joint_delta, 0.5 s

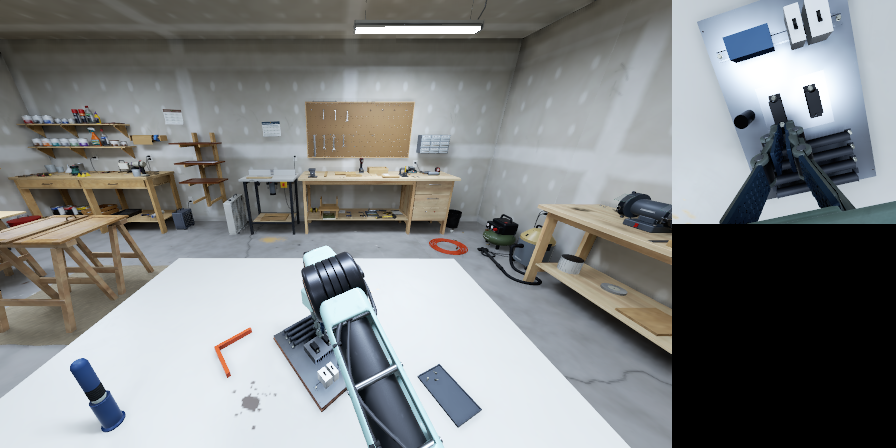R joints -27 57 -17 64 14 64 152, 619 189 64, -5 -5 -100, -63 78 -1, 6. Torso joints 306. Base. Camera 13 135 721, 93 0 -37, 0 -100 0

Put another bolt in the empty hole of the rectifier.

R500501500501500498500499 B500500500
